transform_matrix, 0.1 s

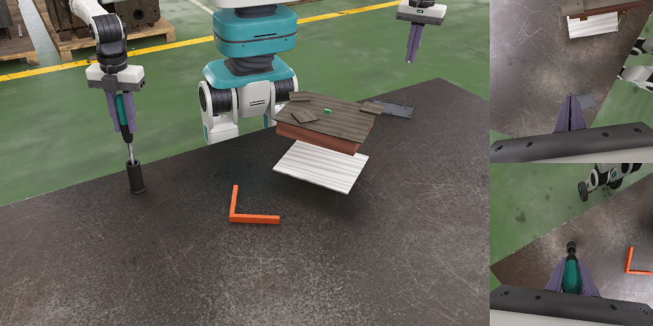R 427 -510 214, 0 0 -100, 49 87 0, 27. L 399 390 263, 0 1 -100, -76 -65 0, 2. Base. Camera 1434 -548 802, -76 28 -59, 34 94 0
right matrix: -0.873 0.488 -0.002 0.427 0.488 0.873 -0.003 -0.510 0.000 -0.004 -1.000 0.214; gripper: 0.027
left matrix: 0.646 -0.764 -0.004 0.399 -0.764 -0.646 0.013 0.390 -0.012 -0.005 -1.000 0.263; gripper: 0.002
base: 0.000 0.000 0.000

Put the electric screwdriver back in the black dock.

right matrix: -0.873 0.488 0.000 0.427 0.488 0.873 -0.003 -0.510 -0.001 -0.003 -1.000 0.212; gripper: 0.000
left matrix: 0.646 -0.764 -0.004 0.399 -0.764 -0.646 0.012 0.390 -0.012 -0.005 -1.000 0.263; gripper: 0.000
